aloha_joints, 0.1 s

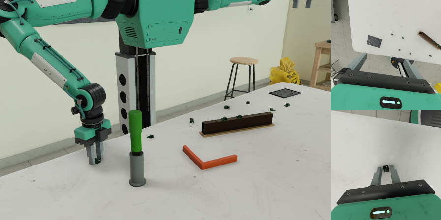R joints 40 84 -77 105 74 -56 8, 401 -531 13, 0 0 -100, -30 95 0, 25. L joints 101 74 -74 100 98 -115 29, 499 487 461, 0 0 -100, 0 -100 0, 110. Torso joints 680. Base. Camera 1161 -896 500, -70 61 -36, 65 76 0
[1.758, 1.294, -1.289, 1.752, 1.717, -2.014, 0.498, 1.00, 0.703, 1.458, -1.347, 1.825, 1.288, -0.980, 0.139, 0.23, 0.680, 0.000, 0.000, 0.000]

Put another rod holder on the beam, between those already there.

[1.758, 1.294, -1.289, 1.752, 1.717, -2.014, 0.498, 1.00, 0.702, 1.458, -1.347, 1.825, 1.289, -0.980, 0.137, 0.00, 0.680, 0.000, 0.000, 0.000]
